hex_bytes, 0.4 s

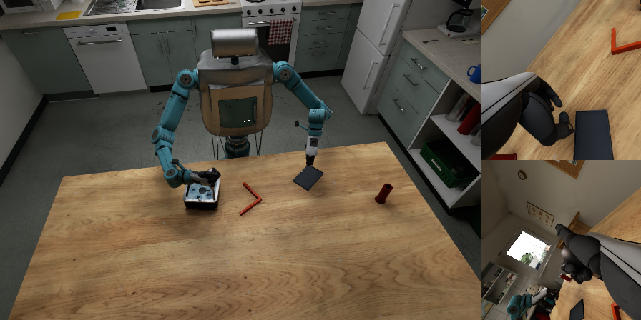R -96 864 737, 82 -27 50, 53 7 -84, 0, tips 66 96 79, 21 31 68, 5 32 59. L 295 1002 874, 0 100 0, 13 0 99, 5, tips 18 -32 107, 18 -61 108, 6 -43 74. Base. Camera 1902, -2 75 67, 100 3 0

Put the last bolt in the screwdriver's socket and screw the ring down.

8467FF828800800800FFF800800800800800800800800800800800800800800800F21800800800800800800800800800800800800
